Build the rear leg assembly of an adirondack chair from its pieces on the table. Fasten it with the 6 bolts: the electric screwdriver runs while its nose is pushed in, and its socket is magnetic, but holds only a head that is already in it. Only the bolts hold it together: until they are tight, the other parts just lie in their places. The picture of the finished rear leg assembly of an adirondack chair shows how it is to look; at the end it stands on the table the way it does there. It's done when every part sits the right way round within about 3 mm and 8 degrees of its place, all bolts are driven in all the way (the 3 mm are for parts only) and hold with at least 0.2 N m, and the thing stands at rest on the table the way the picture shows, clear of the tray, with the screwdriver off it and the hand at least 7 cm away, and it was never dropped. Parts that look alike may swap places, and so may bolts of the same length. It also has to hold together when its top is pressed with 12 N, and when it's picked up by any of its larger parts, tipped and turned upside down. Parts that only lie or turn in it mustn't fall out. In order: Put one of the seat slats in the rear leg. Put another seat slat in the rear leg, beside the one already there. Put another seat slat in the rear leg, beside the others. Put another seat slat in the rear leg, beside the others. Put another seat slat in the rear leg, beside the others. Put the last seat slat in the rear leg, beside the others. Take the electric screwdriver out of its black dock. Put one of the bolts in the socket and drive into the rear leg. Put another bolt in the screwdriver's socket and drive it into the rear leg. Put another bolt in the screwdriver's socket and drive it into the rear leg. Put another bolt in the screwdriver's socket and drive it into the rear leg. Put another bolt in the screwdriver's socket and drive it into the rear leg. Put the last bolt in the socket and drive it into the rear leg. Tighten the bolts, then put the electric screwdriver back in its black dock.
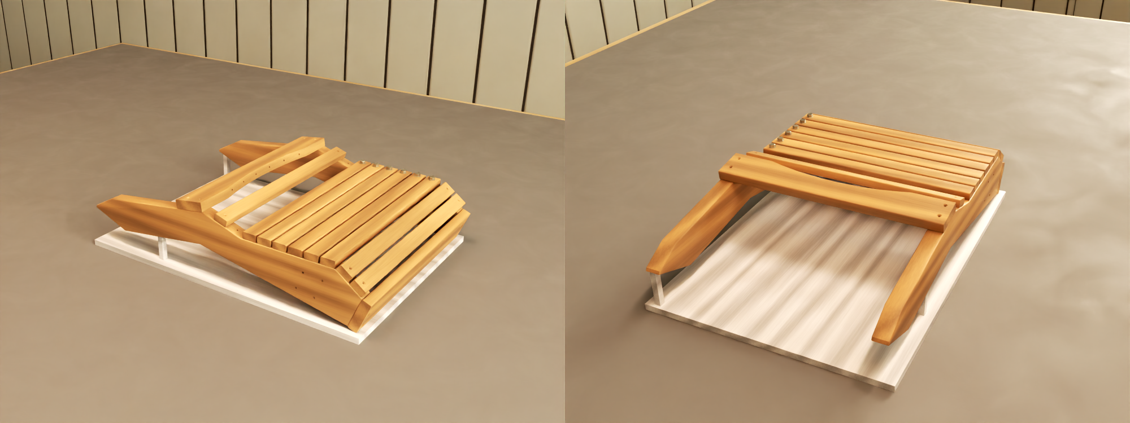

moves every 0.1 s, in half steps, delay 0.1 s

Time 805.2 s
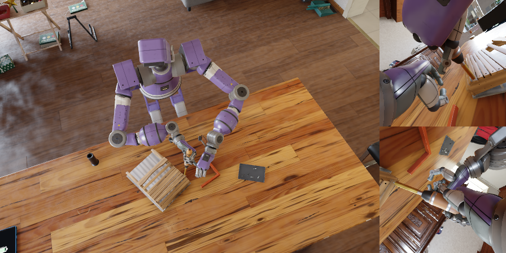C557 R470855408487513402597522490000t564596579i521533578m505528562r489528555e381841446 L486882408481589459537545581002t518466607i518440608m507457574r490460566e544837509

R505502506496500504500
R505502506496500504500
R505502506496500504500
R504502504
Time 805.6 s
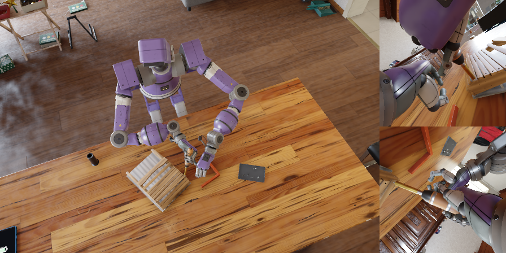C557 R471855409486509401596525489000t564596579i521533578m505528562r489528555e382842446 L486882408481589459537545581002t518466607i518440608m507457574r490460566e544837509

hold
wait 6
R499500499
R497500497
hold
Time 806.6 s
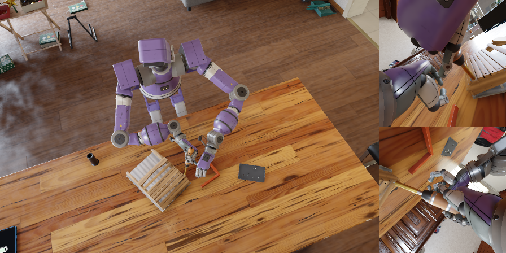C557 R472855410486508401596526489000t564596579i521533578m505528562r489528555e383842446 L486882408481589459537545581002t518466607i518440608m507457574r490460566e544837509

R499500496
hold
R497500497i500500494
R497500497
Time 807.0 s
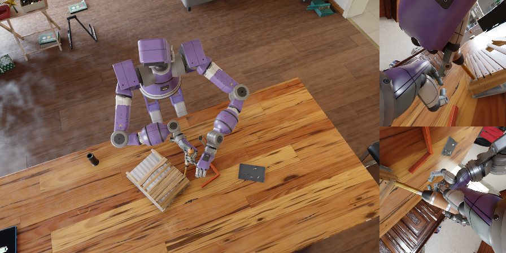C557 R471855409486508401596526489000t564596579i521533578m505528562r489528555e383842446 L486881408481589459537545581002t518466607i518440608m507457574r490460566e544837509

R497500497
R497500497
hold
hold
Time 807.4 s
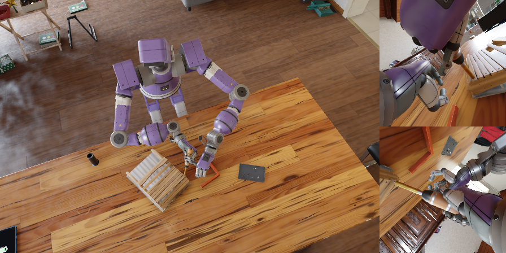C557 R471855409486508401596526489000t564596579i521533578m505528562r489528555e382842446 L486882408481589459537545581002t518466607i518440608m507457574r490460566e544837509

hold
hold
hold
hold
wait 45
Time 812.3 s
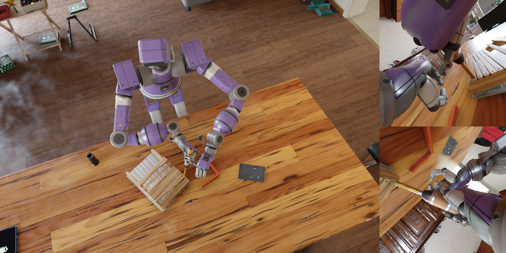C557 R471855409486508401596526489000t565596579i521533578m505528562r489528555e382842446 L486882408481589459537545581002t518466607i518440608m507457574r490460566e544837509

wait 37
R497500497503500497500
R493498493506500495500
R491498490507500493500
R488498489507500493500
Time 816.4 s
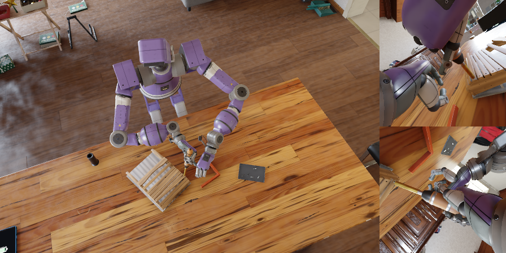C557 R470855408486510401596524489000t565596579i521533578m505528562r489528555e381842446 L486882408481589459537545581002t518466607i518440608m507457574r490460566e544837509

R488498489507500493500
R492498491507500493500
R491500490509500492500
R491500490509500492500e485492498
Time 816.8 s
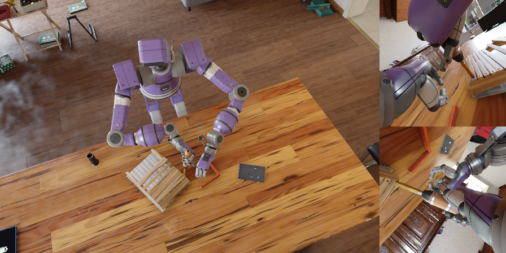C557 R468855406487516402598520490000t565596579i521533578m505528562r489528555e377841447 L486882408481589459537545581002t518466607i518440608m507457574r490460566e544837509

R491500490509500492500
R491500490507500493500
R489500491507500493500
R489500491506500492500
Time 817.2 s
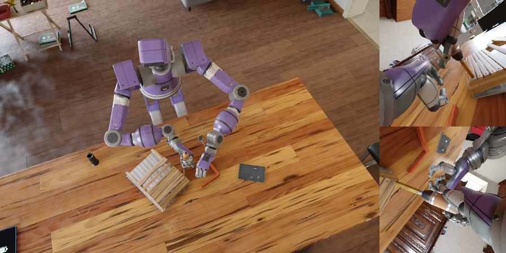C557 R466855404488522403598516491000t565596579i521533578m505528562r489528555e375839446 L486882408481589459537545581002t518466607i518440608m507457574r490460566e544838509

R491500490506500492500
R491500490509500492500
R491502490509500492500
R491502490507500493500
